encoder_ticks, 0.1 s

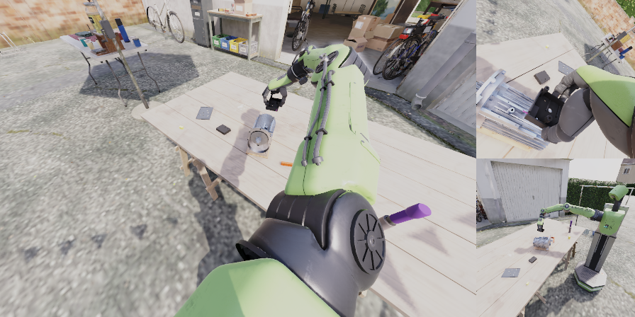R joints -51 111 36 62 92, 437 -684 254, 2 -9 -100, 94 34 -1, 53, tips 15 13 124, 24 80 125, 7 80 126, -10 43 57. Torso joints 672. Base. Head -48 50. Camera 102 -57 663, 43 -48 -77, -74 -67 0
1465,3309,2458,2751,3090,53,15,13,124,24,80,125,7,80,126,-10,43,57,672,0,0,2048,1502,2616

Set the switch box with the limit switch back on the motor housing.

1466,3326,2483,2730,3096,38,16,21,124,23,75,124,6,76,125,-10,42,57,672,0,0,2049,1503,2616
